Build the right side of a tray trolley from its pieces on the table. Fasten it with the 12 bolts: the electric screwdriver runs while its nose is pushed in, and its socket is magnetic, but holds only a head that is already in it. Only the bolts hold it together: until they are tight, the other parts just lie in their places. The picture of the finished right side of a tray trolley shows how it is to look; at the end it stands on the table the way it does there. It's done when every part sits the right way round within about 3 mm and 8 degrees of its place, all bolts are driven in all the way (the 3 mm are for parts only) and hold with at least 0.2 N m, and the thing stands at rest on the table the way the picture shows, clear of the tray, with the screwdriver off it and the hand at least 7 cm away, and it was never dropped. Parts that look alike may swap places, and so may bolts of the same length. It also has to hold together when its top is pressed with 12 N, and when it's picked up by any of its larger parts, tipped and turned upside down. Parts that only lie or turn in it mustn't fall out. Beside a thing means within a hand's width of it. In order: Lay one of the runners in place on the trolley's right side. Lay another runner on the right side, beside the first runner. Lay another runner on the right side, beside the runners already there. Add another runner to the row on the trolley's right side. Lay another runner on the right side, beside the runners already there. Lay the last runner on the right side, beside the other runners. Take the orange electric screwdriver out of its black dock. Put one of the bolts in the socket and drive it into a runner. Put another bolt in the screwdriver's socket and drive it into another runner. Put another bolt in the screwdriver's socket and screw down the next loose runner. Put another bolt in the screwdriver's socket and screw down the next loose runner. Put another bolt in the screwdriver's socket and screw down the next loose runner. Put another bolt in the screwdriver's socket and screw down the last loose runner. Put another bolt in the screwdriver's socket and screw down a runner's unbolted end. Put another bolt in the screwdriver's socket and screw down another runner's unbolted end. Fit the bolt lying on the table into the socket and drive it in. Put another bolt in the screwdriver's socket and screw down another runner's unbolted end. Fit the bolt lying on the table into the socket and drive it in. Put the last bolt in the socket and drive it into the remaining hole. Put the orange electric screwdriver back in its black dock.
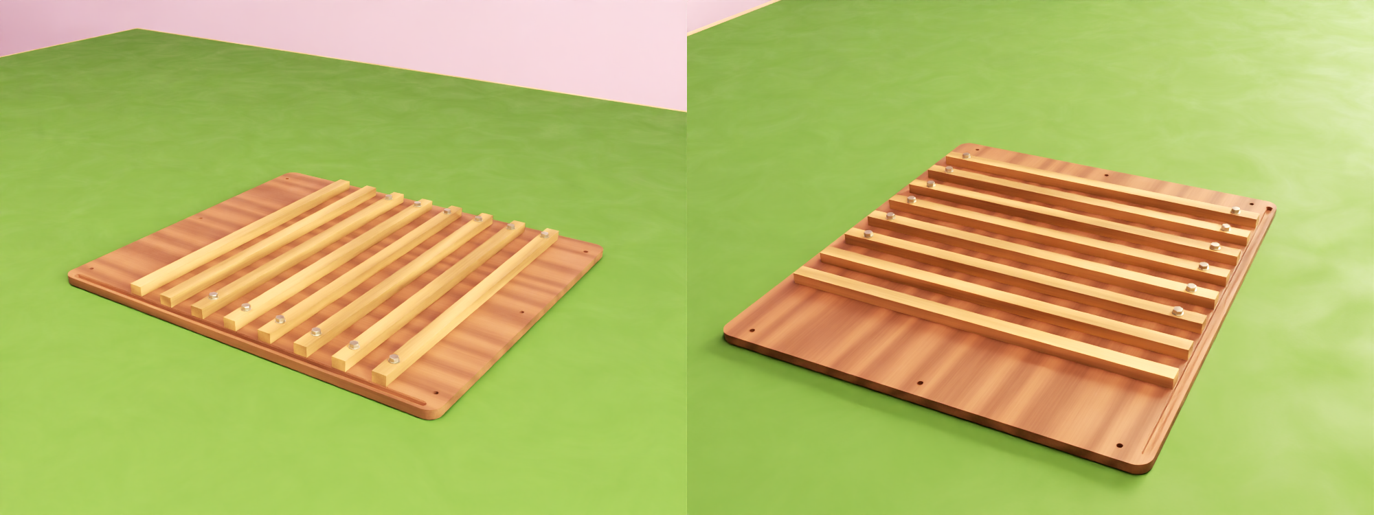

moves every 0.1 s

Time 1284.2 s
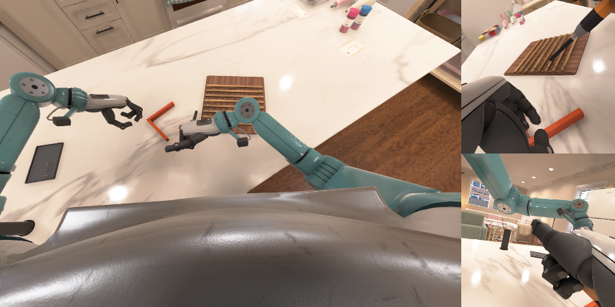C568 R467604294449569449415453521000t565595579i522538559m505536557e566599272 L415613324522596483432502427003t517466606i518440608m506457574e379572248 E496568

R517468535481513506500 L450487482503478503500
R520470535482512506500 L452490482502479504500e477462458
R521473535483512506500 L454492483501480504500e484467463
R524476535483512506500e508500498 L454495483501479504500e495485464
R527477536483512506500 L452499482501478505500
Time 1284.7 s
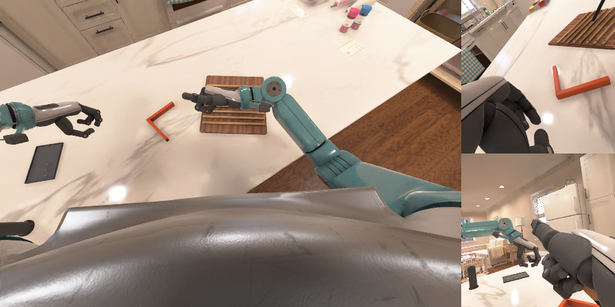C568 R477589311432546443427456552000t565595579i522538559m505536557e573597275 L392608316520598494461502408003t517466606i518440608m506457574e369557226 E496568

R530478535483512506500 L450503480501478505500
R532480535483512505500 L450506480500478505500
R535484535483512505500 L449511480499477506500
R536486534484511506500 L450514481499477506500
R538488533484511505500 L450517481498477505500
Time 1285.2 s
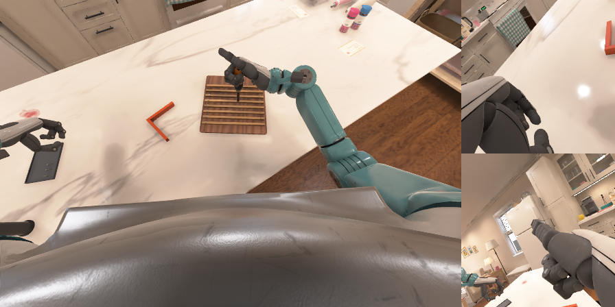C568 R496577332415517450448472581000t565595579i522538559m505536557e580595274 L362612305511599502506502400003t517466606i518440608m506457574e374562212 E496568

R539490532484511505500 L450520481498477505500
R540493531485511505500 L451522481498478505500
R538495528485510505500 L453523482498478505500
R532498523488509504500 L458522484497480504500
R526503518491507503500 L465520487497484504500
